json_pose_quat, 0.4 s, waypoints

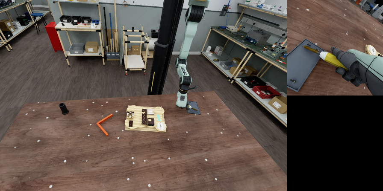R 290 -356 774, -17 37 -91, 41 -82 -40, 0, tips 80 114 95, 28 41 85, 7 38 70, -16 37 60. Base. Camera 407 -1215 1592, -37 64 -68, 82 57 9
{"arm": {"position": [0.290, -0.356, 0.774], "rotation": [0.203, -0.952, -0.224, 0.039], "gripper": 0.000, "thumb": [0.080, 0.114, 0.095], "index": [0.028, 0.041, 0.085], "middle": [0.007, 0.038, 0.070], "ring": [-0.016, 0.037, 0.060]}, "base": [0.000, 0.000, 0.000]}

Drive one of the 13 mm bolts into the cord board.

{"arm": {"position": [0.283, -0.360, 0.780], "rotation": [0.203, -0.952, -0.224, 0.038], "thumb": [0.079, 0.114, 0.096], "index": [0.028, 0.041, 0.082], "middle": [0.006, 0.042, 0.068], "ring": [-0.016, 0.042, 0.058]}}
